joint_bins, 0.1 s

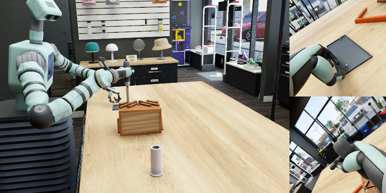R joints 18 60 -5 129 56 -24 115, 495 -183 318, 26 96 5, 96 -26 -3, 0, tips 11 48 97, 18 24 96, 5 36 64. L joints 20 67 -34 119 58 -50 64, 445 237 19, -4 -34 -94, -99 13 0, 0, tips 14 -30 91, 15 -49 92, 6 -37 63. Torso joints 209. Base. Camera 354 -1507 543, 16 95 -27, 99 -17 -3

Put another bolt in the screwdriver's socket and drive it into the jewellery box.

129 127 127 128 128 128 128 0 128 128 128 128 128 128 128 128 128 128 128 128 128 128 128 128 0 128 128 128 128 128 128 128 128 128 128 128 128 128
